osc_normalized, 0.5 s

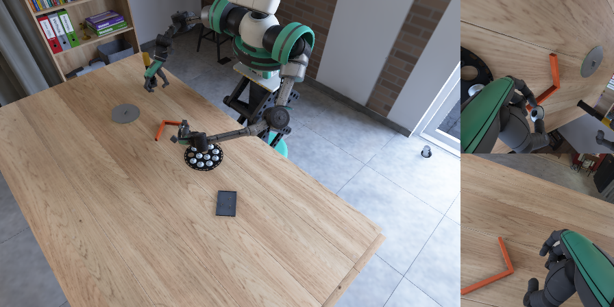R 488 -209 924, 2 34 -94, 99 -14 -3, 25, tips 17 19 107, 16 75 107, 7 44 74, -10 40 66, -22 39 60. L 520 0 863, -45 -89 7, -30 22 93, 13, tips 17 -28 106, 18 -67 108, 6 -45 65, -10 -42 57, -21 -41 52. Base. Camera 1023 848 1774, -46 -48 -75, -73 68 1

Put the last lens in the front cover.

[-0.040, -0.331, 0.048, -0.459, 0.017, -0.025, 0.47, 0.000, 0.000, 0.000, 0.000, 0.000, 0.000, 0.000, 0.000, 0.000, 0.000, 0.000, 0.000, 0.000, 0.000, 0.000, 0.040, 0.116, -0.072, 0.268, -0.429, -0.245, 1.00, 0.000, 0.000, 0.000, 0.000, 0.000, 0.000, 0.000, 0.000, 0.000, 0.000, 0.000, 0.000, 0.000, 0.000, 0.000, 0.000, 0.000, 0.000]
